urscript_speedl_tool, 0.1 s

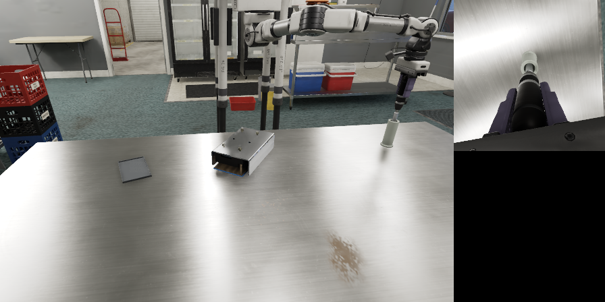R 664 297 1015, -1 100 1, -7 -1 100, 31. Base. Camera 520, 0 47 88, 100 1 0

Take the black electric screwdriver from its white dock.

speedl(in_tool([0.006, -0.009, -0.170, 0.00, 0.00, 0.00]), a=5)
rq_move(252)
set_base([0.000, 0.000, 0.00])
